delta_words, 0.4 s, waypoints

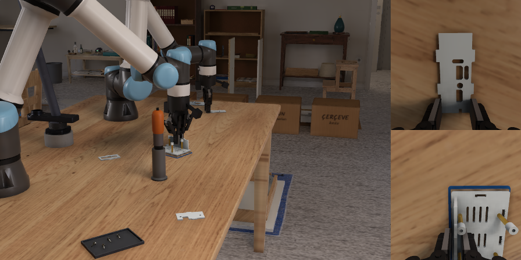R -59 477 1632, -1 100 1, -65 0 -76, 11. L 54 498 2194, 1 100 1, 12 1 -99, 33. Camera 524, 0 27 96, 100 0 0

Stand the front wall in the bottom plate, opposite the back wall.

R right 0 L left 2 up 26 near 22 tipnear 2 cw 6 tipright 1 close 9
